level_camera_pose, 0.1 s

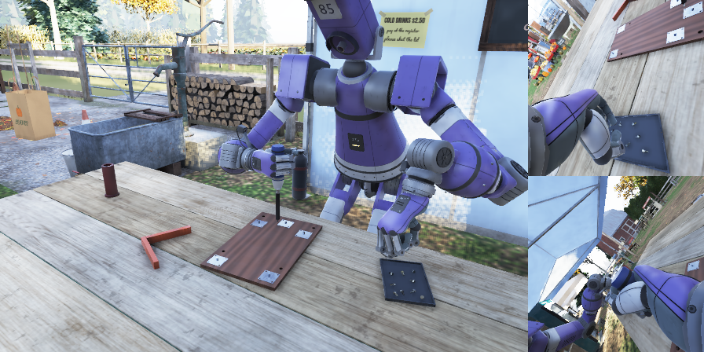R 100 293 917, 100 -4 2, 2 -3 -100, 0, tips 35 65 102, 20 38 67, 6 37 67, -10 34 61. L 298 435 674, 28 95 -9, 91 -24 35, 4, tips 17 -33 106, 18 -61 108, 6 -43 74, -10 -40 66. Base. Camera 498, 0 35 94, 100 0 0
R525573479600496502502497400000t500500500i500500500m500500500r500500500 L575609419528595491591476535004t500500500i500500500m500500500r500500500 B500500500

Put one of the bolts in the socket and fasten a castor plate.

Rt499503498i501507491m500506491r499510493 L579611417511599499587491549004
